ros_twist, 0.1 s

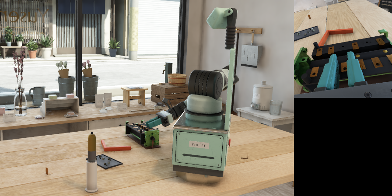R 319 -377 90, 72 62 -31, 66 -75 0, 20. Camera -153 1513 623, 25 -95 -20, -97 -26 3

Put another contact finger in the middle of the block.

twist: {linear: {x: -0.064, y: -0.031, z: 0.049}, angular: {x: -0.01, y: 0.04, z: 0.09}}
gripper: {position: 0.023}
